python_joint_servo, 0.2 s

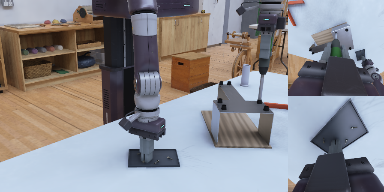R joints 33 80 36 48 0 16 -136, 390 -401 775, 0 0 -100, 97 25 0, 2. L joints -23 64 -3 76 -1 42 37, 534 -10 1048, 3 0 -100, 24 -97 1, 32. Torso joints 902. Base. Camera 944 -970 1231, -67 67 -32, 71 71 1
right.servo_j([0.568, 1.399, 0.634, 0.831, -0.002, 0.274, -2.376])
right.gripper.move(0.002)
left.servo_j([-0.401, 1.109, -0.058, 1.333, -0.013, 0.738, 0.649])
left.gripper.move(0.032)
torso.move(0.902)
base.move(0.000, 0.000, 0.000)

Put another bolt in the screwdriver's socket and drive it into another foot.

right.servo_j([0.568, 1.424, 0.624, 0.813, 0.001, 0.279, -2.379])
right.gripper.move(0.005)
left.servo_j([-0.402, 1.122, -0.058, 1.321, -0.017, 0.743, 0.652])
left.gripper.move(0.022)
